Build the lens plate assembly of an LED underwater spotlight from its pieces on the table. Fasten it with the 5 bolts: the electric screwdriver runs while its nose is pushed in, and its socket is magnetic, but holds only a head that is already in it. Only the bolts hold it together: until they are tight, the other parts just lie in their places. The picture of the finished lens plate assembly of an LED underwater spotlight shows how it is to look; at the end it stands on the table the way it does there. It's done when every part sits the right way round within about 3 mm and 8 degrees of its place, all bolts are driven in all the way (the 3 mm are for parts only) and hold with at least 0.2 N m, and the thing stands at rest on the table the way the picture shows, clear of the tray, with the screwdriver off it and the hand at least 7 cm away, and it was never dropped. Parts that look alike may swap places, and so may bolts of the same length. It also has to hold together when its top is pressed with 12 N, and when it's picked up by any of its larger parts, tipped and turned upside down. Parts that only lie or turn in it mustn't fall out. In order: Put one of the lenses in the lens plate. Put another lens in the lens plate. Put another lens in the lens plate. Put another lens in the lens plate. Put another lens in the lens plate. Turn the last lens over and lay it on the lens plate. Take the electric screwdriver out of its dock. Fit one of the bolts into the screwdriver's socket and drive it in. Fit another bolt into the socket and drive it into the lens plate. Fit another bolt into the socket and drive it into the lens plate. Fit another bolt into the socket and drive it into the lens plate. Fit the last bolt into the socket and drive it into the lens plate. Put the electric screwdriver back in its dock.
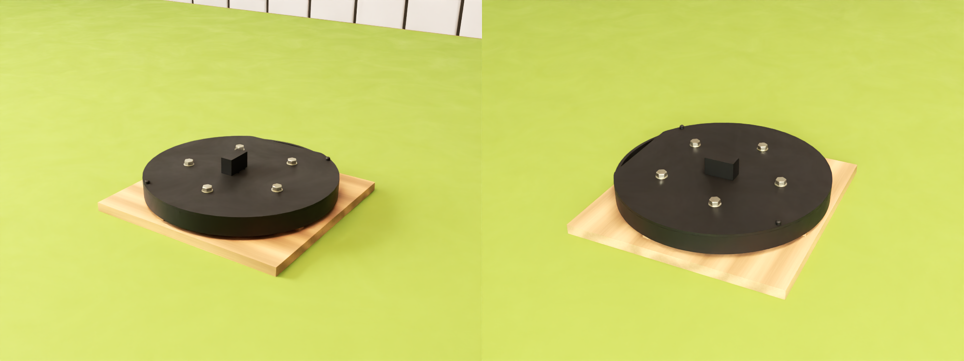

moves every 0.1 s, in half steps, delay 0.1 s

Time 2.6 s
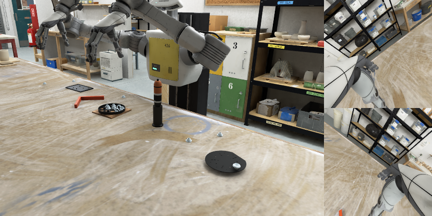C521 R379540549500600501433501426103t509490633i525612635m507613635r489613631e369527642 L451539473500600501567500574103t509510633i525388635m507387635r489387631e543536477

R502498501 L502498501
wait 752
R501500503 L501500503
hold
Re497492501 Le503494499
hold
Re497488503
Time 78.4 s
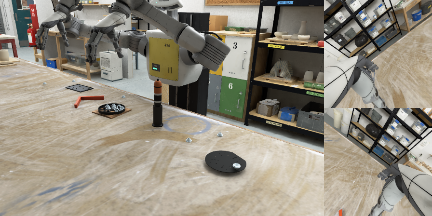C521 R379540549500600501433501426103t509490633i525612635m507613635r489613631e368525643 L451539473500600500567500575103t509510633i525388635m507387635r489387631e543535477

hold
R502498501e497486503 L502498501e505490498
hold
Re496482505 Le507484499
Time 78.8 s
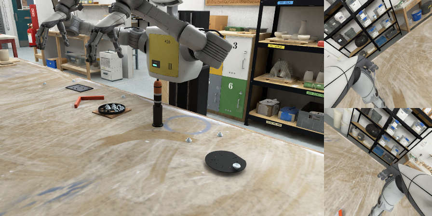C521 R379540549500600501433501426103t509490633i525612635m507613635r489613631e368523644 L451539473500600500567500574103t509510633i525388635m507387635r489387631e545533477

Re496482505
Re495478507
Re496482505
Re496480505
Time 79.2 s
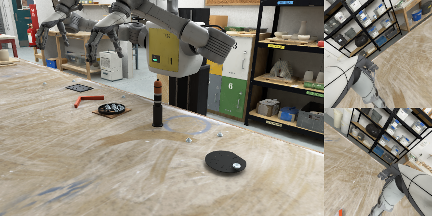C521 R379540549500600501433501426103t509490633i525612635m507613635r489613631e367518646 L451539473500600500567500574103t509510633i525388635m507387635r489387631e547529477

Re496480505
Re496478505
Re496480505
Re497480503
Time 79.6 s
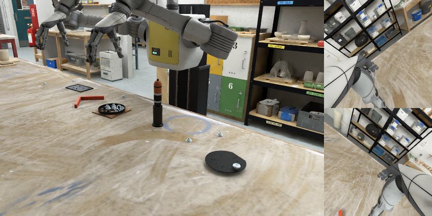C521 R379540549500600501433501426103t509490633i525612635m507613635r489613631e366513647 L451539473500600500567500574103t509510633i525388635m507387635r489387631e549525477

Re498478504
Re498478504 Le504486502
Re498478504 Le505484504
Re498476504 Le505482504
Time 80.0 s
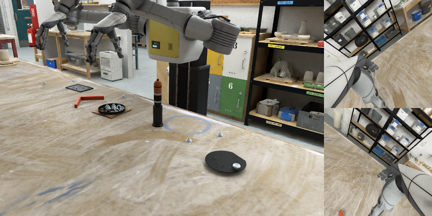C521 R379540549500600501433501426103t509490633i525612635m507613635r489613631e366508649 L451539473500600501567500574103t509510633i525388635m507387635r489387631e551521477

Re499478502 Le505482504
Re499480502 Le504482506
Re499480502 Le504482506
Re500480500 Le504484506
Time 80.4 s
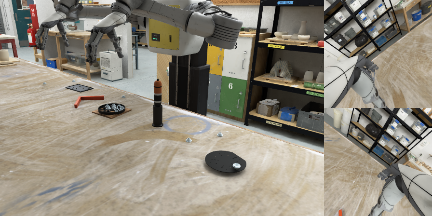C521 R379540549500600501433501426103t509490633i525612635m507613635r489613631e366503650 L451539473500600501567500575103t509510633i525388635m507387635r489387631e552517477

Le504484506
hold
Re502486501 Le502486505
hold
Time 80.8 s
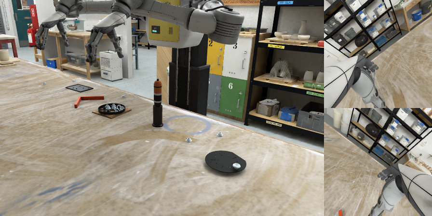C521 R379541549500600501433501426103t509490633i525612635m507613635r489613631e366500650 L451540474500600501567500574103t509510633i525388635m507387635r489387631e554514478

Re503482499 L502494501e501482507
Le501488507
R502494501
L501498503e500492506
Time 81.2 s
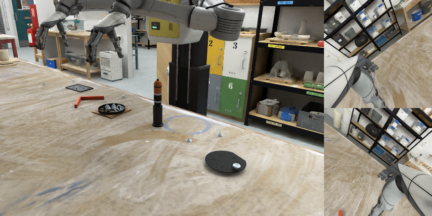C521 R379540549500600501433501426103t509490633i525612635m507613635r489613631e366496651 L451539473500600501567500574103t509510633i525388635m507387635r489387631e554511479

hold
hold
Le500496504
R501494503
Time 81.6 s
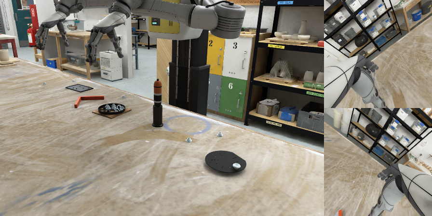C521 R379541549500600501433501426103t509490633i525612635m507613635r489613631e366494651 L451540473500600501567500574103t509510633i525388635m507387635r489387631e555510479

hold
R503500503
L502496501
hold
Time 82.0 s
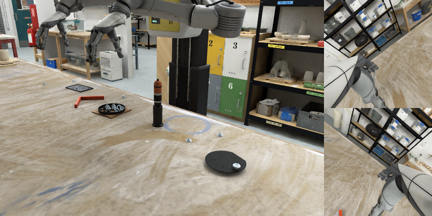C521 R379540549500600501433501426103t509490633i525612635m507613635r489613631e366493651 L451539473500600501567500574103t509510633i525388635m507387635r489387631e555509480

hold
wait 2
B494500500
B481500500
B469500500
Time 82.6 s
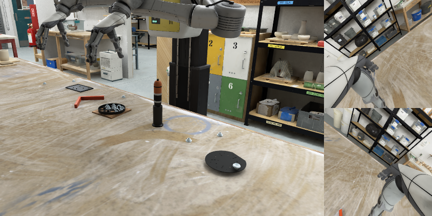C521 R380541550500600502433501426103t509490633i525612635m507613635r489613631e368493654 L452540475500600501567499574103t509510633i525388635m507387635r489387631e557509482

B466500499
B474500499
hold
hold
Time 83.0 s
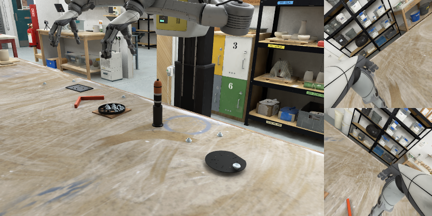C521 R389539561499600500433500426103t509490633i525612635m507613635r489613631e375493662 L461538486499600500567501574103t509510633i525388635m507387635r489387631e564509490

hold
hold
hold
hold
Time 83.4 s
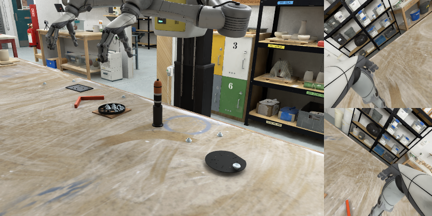C521 R387541559500600501433501426103t509490633i525612635m507613635r489613631e375493661 L459540483500600501567499574103t509510633i525388635m507387635r489387631e564509489

hold
hold
hold
hold
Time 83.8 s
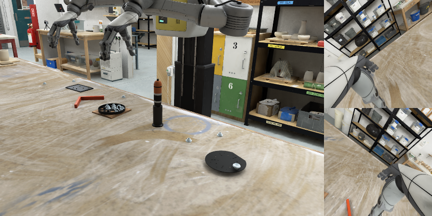C521 R387540559500600501433501426103t509490633i525612635m507613635r489613631e375493661 L459539483500600501567499574103t509510633i525388635m507387635r489387631e563509490

hold
hold
hold
hold
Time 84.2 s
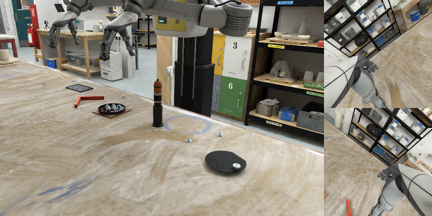C521 R388540559500600501433501426103t509490633i525612635m507613635r489613631e375493661 L460539484500600500567500574103t509510633i525388635m507387635r489387631e564509489

hold
hold
hold
hold
hold
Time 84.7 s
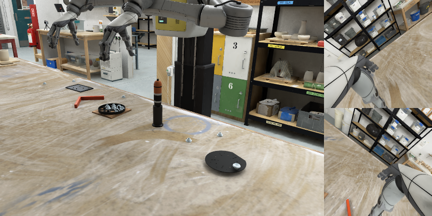C521 R388540559500600501433501426103t509490633i525612635m507613635r489613631e375493661 L459539484500600501567500574103t509510633i525388635m507387635r489387631e564509489

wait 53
Li498500500m499509500r500503500
Li496500500m499532493r499526500
Li493500500m499556471r499558481
Li494500500m501551453r500562454
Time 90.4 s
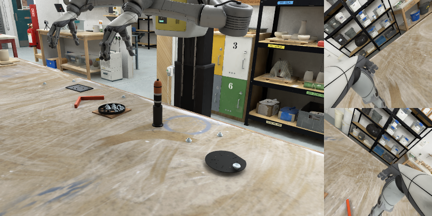C521 R388540559500600501433501426103t509490633i525612635m507613635r489613631e375493661 L459539484500600501567500574095t509510633i522387635m505410632r488404632e564509489

Li496500500m502530455r501538446
Lr502513464
Li499500500m500502490
Lm500501497r501501493
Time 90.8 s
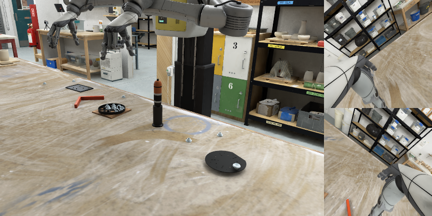C521 R388540559500600501433501426103t509490633i525612635m507613635r489613631e375493661 L459539484500600501567500574073t509510633i517389635m507452582r489457577e564509489

hold
Lr500499497
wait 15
R504498502 L506500502t501495501i500503501
R509498499497500497500 L514504502501500503500t501492501i500506501
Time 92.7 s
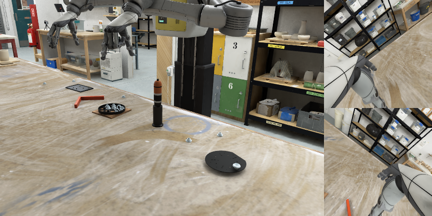C521 R388540559500600501433501426103t509490633i525612635m507613635r489613631e375493661 L459539484500600501567500574073t509510633i516388634m507453580r490457572e564509490

R517496496495500491500 L524510499503502503500t502490501i500509501
R525494493495502487500 L536520498505502504500t502490500i500510500
R535492489492502482500 L549534492506502507500t502491500i500510500
R546492484489502476500 L556548485506500507500t502491497i500510497
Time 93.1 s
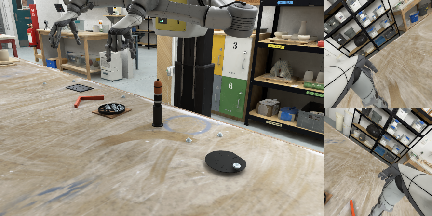C521 R391539558507600498432503426103t509490633i525612635m507613635r489613631e375495661 L465543483498600503568500574054t511497634i516400636m507453580r490457572e573511491

R554492484486502470500 L565560479506500507500t502491493i500510493
R558488481485502468500 L568568477504498506500t503490490i500510490
R560488480484502465500 L570572477502496505500t502490491i500509491
R560490480484502465500 L571576480501496503500t501492498i500505499r500500499
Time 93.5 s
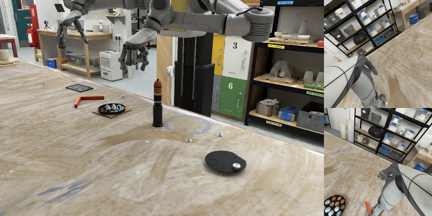C521 R403537553528595488433510427103t509490633i525612635m507613635r489613631e376500660 L478556479493600506567500574034t514484626i517414627m507453580r490457572e590515497

R561492478484502465500 L572576483499494502500t501486499i502514498m500500497r500500497
R561490478482502464500 L573574485497494501500t501478496i503523494r500500497e560512532
R560488480482502464500 L574574490498494499500t502475492i504525489m500500496r500500497
R554484486484504465500 L575574492496494498500t498509499i498490500m500500502r500500502
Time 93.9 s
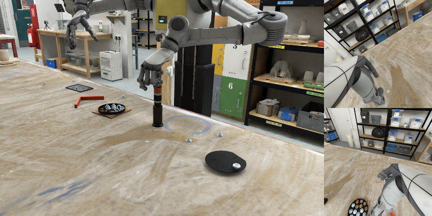C521 R417535548550583477435518426103t509490633i525612635m507613635r489613631e377508659 L493572475492600505564501576005t517466622i519434622m507453577r490456569e604518504

R546478489487504464500 L574572494497494497500t497520502i498487504
R538470492489506463500 L572568498495494496500t497518503
R534466492489506463500 L569562501495496496500t500502500i500499501
R532464492489506463500 L565556505496496494500i500501500
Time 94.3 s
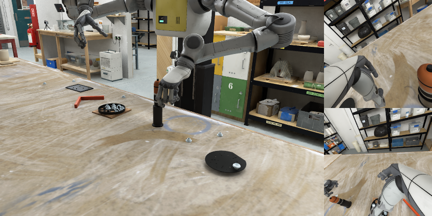C521 R427529545568566468438528426103t509490633i525612635m507613635r489613631e379515659 L508587473494600503561502579023t515478623i517425623m507453580r490456571e614521511

R530464491491506464500 L558550507496496494500t501492498i501506498m500500499r500500499
R530462491491506464500 L553546507496496494500t501488497i502511496m500500496r500500497
R531462489489506463500 L545542506498498495500t500499500i500499500m500500501r500500501
R532462492489506463500 L534538501i499495502m500500502
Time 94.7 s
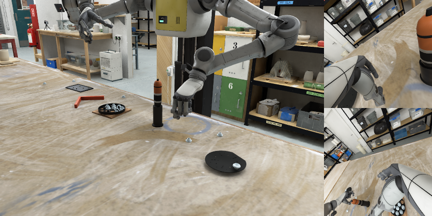C521 R434521542581544461444539427103t509490633i525612635m507613635r489613631e381521658 L521598474498600500559501580009t517468620i519433621m507453577r490456569e620523517

R531464493492506462500 L524536495499498497500
R529464493491506464500 L513532490e494516504
R525466493491506464500 L504526491
R513464495492506462500 L499518493
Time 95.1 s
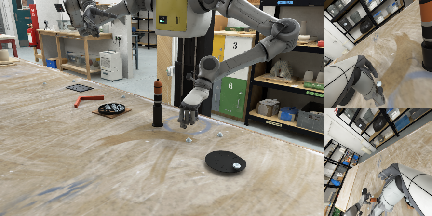C521 R440512539587519455452548426103t509490633i525612635m507613635r489613631e385528657 L525605472499600500559501581017t516473622i518426624m507453580r490456572e620526518

R503464499494506463500 L498510495
R493462501494506463500 L499502497
R490462502495506461500
R491464501497506462500 L501498503
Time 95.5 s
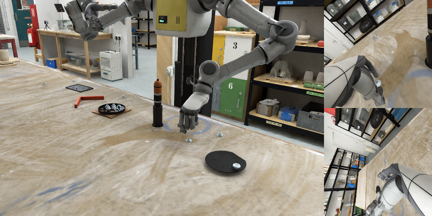C521 R440504538587493451463556426103t509490633i525612635m507613635r489613631e388535657 L525608471499600500559501581017t516473622i518426624m507453580r490456572e619527518

R492464499496506464500
R492462499496506464500
R494462500497506462500
R496464500497506462500
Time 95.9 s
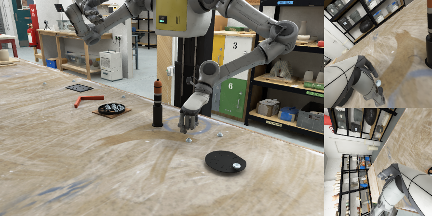C521 R438495537580469448476563426103t509490633i525612635m507613635r489613631e392540656 L525608471499600500559501581017t516473622i518426624m507453580r490456572e619527519

R494464500494506463500e524532489
R491466501494508463500
R487470501497508462500
R477476503498506462500
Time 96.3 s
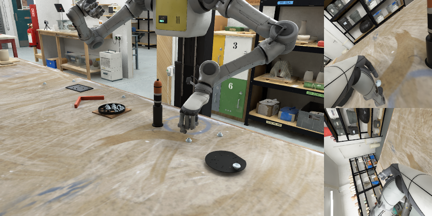C521 R435488537566448446490565425103t509490633i525612635m507613635r489613631e395545654 L525608471499600500559501581017t516473622i518426624m507453580r490456572e619527519

R469480507498504462500
R465484507496506464500
R464484509496506464500
R462486508498506462500
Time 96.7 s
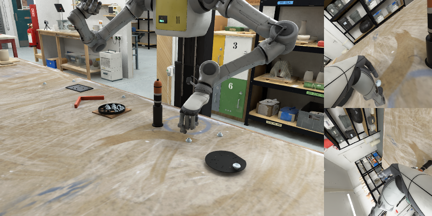C521 R428483537547432444504565424103t509490633i525612635m507613635r489613631e400550655 L525608471499600500559501581017t516473622i518426624m507453580r490456572e619527519

R463486506498506462500
R463486506498506462500
R461484505497506462500
R462482503497506462500
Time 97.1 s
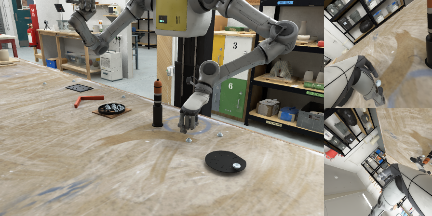C521 R419480538525421443519561423103t509490633i525612635m507613635r489613631e402553656 L525608471499600500559501581017t516473622i518426624m507453580r490456572e619527519

R464484504498504462500
R464484504498504462500
R462490508498506462500
R461500510498506462500e490492513
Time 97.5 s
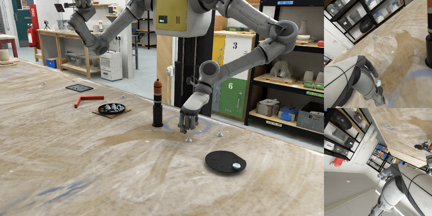C521 R410477538501417444532553421103t509490633i525612635m507613635r489613631e400551657 L525608471499600500559501581017t516473622i518426624m507453580r490456572e619527519

R459510511498506462500
R457518510498506462500e505508513
R456520512498506464500e522524505
R458522513498506462500
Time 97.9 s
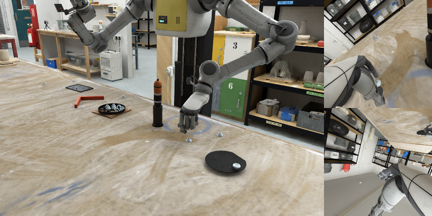C521 R400480539476419446541542419103t509490633i525612635m507613635r489613631e401553660 L525608471499600500559501581017t516473622i518426624m507453580r490456572e619527519

R458520513498506462500
R456518512498506462500
R454516511498504462500
R454518511498506462500
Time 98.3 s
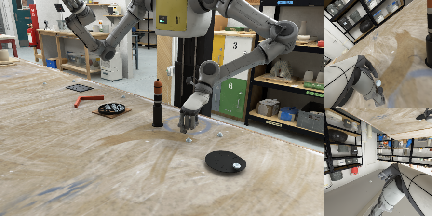C521 R390485541453428448548529417103t509490633i525612635m507613635r489613631e415565654 L525608471499600500559501581017t516473622i518426624m507453580r490456572e619527518

R453520513497506462500
R457522515497506460500
R461526516499506461500e555522462
R463534517498508462500e538516481
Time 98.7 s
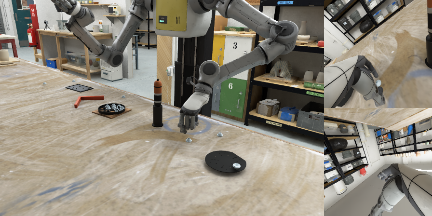C521 R380491544433443451551514415103t509490633i525612635m507613635r489613631e428571645 L525608471499600500559501581017t516473622i518426624m507453580r490456572e619527518

R466542518498508462500e525512497
R468548519497508462500e523512503
R470548520497508462500e523512503
R473548519498508462500e532512490
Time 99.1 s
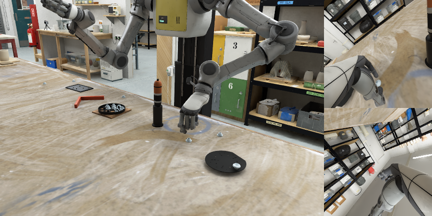C521 R373501547418463456547499412103t509490633i525612635m507613635r489613631e433574646 L525608471499600500559501581017t516473622i518426624m507453580r490456572e619527518

R473548519498508462500
R471548518498508462500
R469548517498508464500e538508472
R469548517498508464500e519502486
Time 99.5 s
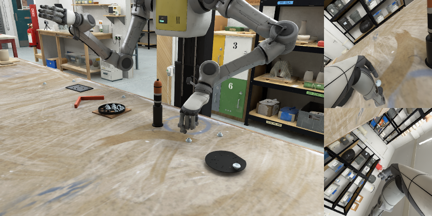C521 R367512550409486461540486410103t509490633i525612635m507613635r489613631e442576641 L525608471499600500559501581017t516473622i518426624m507453580r490456572e619527518

R471548518498508462500e517502485
R473548519498508462500e514500486
R479550519498508462500e512502492
R486552522498510462500e512504498
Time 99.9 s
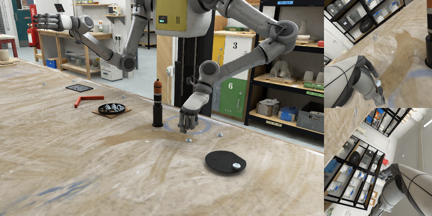C521 R360524554406510467530475408103t509490633i525612635m507613635r489613631e445577640 L525608471499600500559501581017t516473622i518426624m507453580r490456572e619527518

R494556524498510462500e510506508
R501560524498510462500e508508518
R503562525500512463500e503508525
R504560526499512465500e497506527
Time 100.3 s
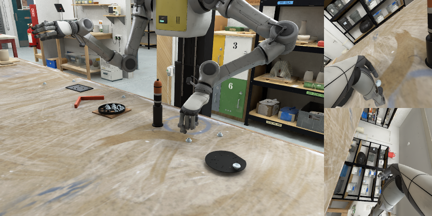C521 R360537558410535473515468407103t509490633i525612635m507613635r489613631e446578643 L525608471499600500559501581017t516473622i518426624m507453580r490456572e619527518

R504562528499512465500e493504532
R502564527498510462500e488502534
R500554522498508469500e486500529
R501528513499504482500
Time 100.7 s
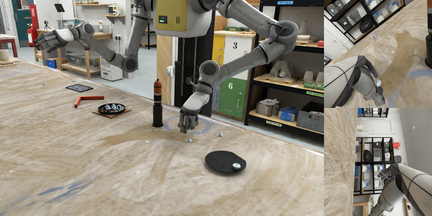C521 R361551564420557480499465406103t509490633i525612635m507613635r489613631e445579650 L525608471499600500559501581017t516473622i518426624m507453580r490456572e619527518

hold
R501498503
R499498502
hold
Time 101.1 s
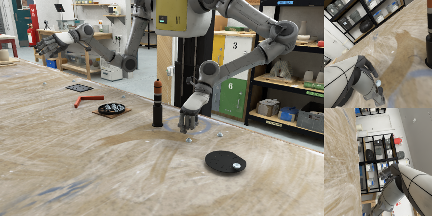C521 R361554564423560481496465406103t509490633i525612635m507613635r489613631e445579651 L525608471499600500559501581017t516473622i518426624m507453580r490456572e619527518

R500510506500502494500e491498507
R500532515500506480500e482498523
R502552522500510470500e475496533
R506560526500512463500e475494539
